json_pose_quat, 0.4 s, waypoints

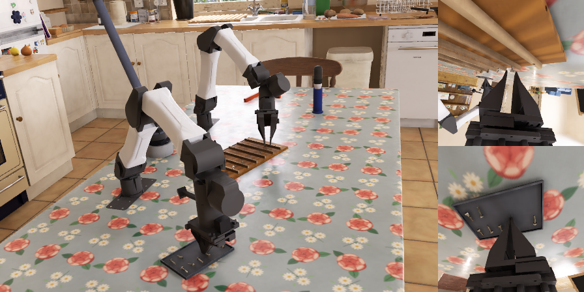R 392 -535 775, 4 -3 -100, 49 87 0, 2. L 394 66 800, 17 -68 -71, 96 27 -3, 15. Camera 767 -1321 1389, -34 86 -38, 94 34 -7
{"right": {"position": [0.392, -0.535, 0.775], "rotation": [0.021, 0.255, 0.967, -0.007], "gripper": 0.002}, "left": {"position": [0.394, 0.066, 0.800], "rotation": [0.296, 0.556, 0.739, -0.240], "gripper": 0.015}}

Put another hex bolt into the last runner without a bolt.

{"right": {"position": [0.392, -0.536, 0.775], "rotation": [0.022, 0.253, 0.967, -0.007], "gripper": 0.000}, "left": {"position": [0.396, 0.065, 0.825], "rotation": [0.302, 0.556, 0.736, -0.240]}}
